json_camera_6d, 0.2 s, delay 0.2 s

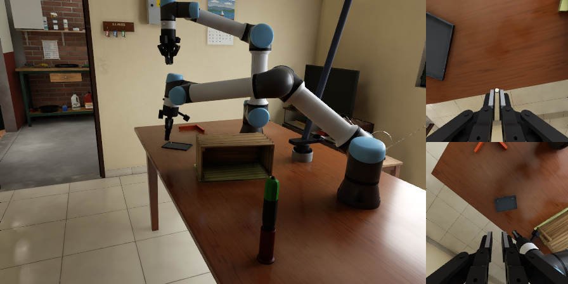R -230 -432 1606, -1 95 31, 89 15 -43, 15. L -224 -33 1501, -17 94 30, 14 32 -94, 6. Camera 561, 2 -95 -31
{"right": {"position": [-0.230, -0.432, 1.606], "rotation": [0.456, -0.273, 0.847, 0.890, 0.155, -0.429], "gripper": 0.015}, "left": {"position": [-0.224, -0.033, 1.501], "rotation": [0.976, 0.114, 0.187, 0.141, 0.325, -0.935], "gripper": 0.006}}

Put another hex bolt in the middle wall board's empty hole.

{"right": {"position": [-0.230, -0.432, 1.606], "rotation": [0.456, -0.274, 0.847, 0.890, 0.155, -0.429], "gripper": 0.015}, "left": {"position": [-0.187, -0.043, 1.408], "rotation": [0.976, -0.197, 0.091, 0.153, 0.324, -0.934], "gripper": 0.006}}
